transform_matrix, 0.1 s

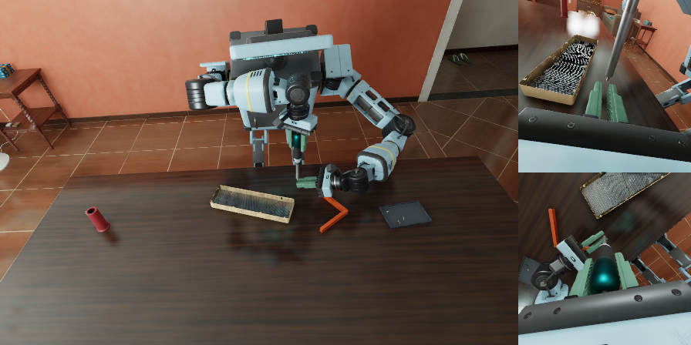R 462 58 251, 1 0 -100, -57 -82 0, 34. L 465 70 71, -26 -93 -26, -96 27 0, 9. Base. Camera 1240 -22 887, -72 -5 -69, 0 100 -8
right matrix: 0.821 -0.571 0.005 0.462 -0.571 -0.821 0.000 0.058 0.004 -0.003 -1.000 0.251; gripper: 0.034
left matrix: -0.068 -0.963 -0.262 0.465 -0.255 0.271 -0.928 0.070 0.965 0.004 -0.264 0.071; gripper: 0.009
base: 0.000 0.000 0.000

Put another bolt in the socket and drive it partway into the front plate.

right matrix: 0.824 -0.567 0.005 0.464 -0.567 -0.824 0.001 0.056 0.004 -0.004 -1.000 0.256; gripper: 0.020
left matrix: -0.068 -0.963 -0.262 0.465 -0.256 0.271 -0.928 0.070 0.964 0.004 -0.265 0.071; gripper: 0.010
